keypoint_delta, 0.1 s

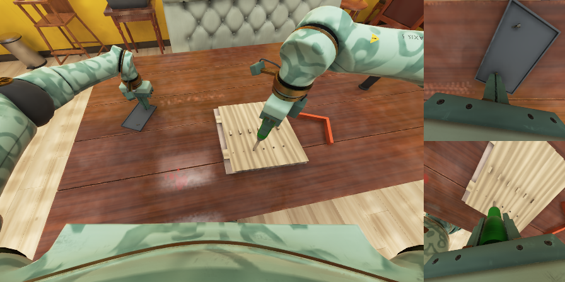R 158 326 238, 0 100 -1, 58 1 81, 37. L -303 485 468, 0 100 0, -100 0 5, 2. Base. Head 0 60. Camera 501, 0 87 50, 100 0 0

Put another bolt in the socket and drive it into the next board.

R493484504507500515491500485 L500488500508501500499500499 B500500500
